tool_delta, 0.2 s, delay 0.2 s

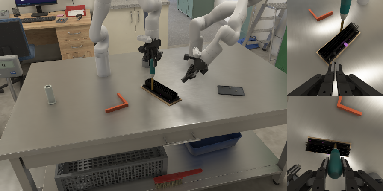R 36 575 1236, 1 100 -1, -73 1 69, 31. L 218 650 1178, -59 80 9, 14 0 99, 2. Camera 778, -1 54 84, 100 2 0

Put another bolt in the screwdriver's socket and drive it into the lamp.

R500501505500500500469 L526483542492557505499
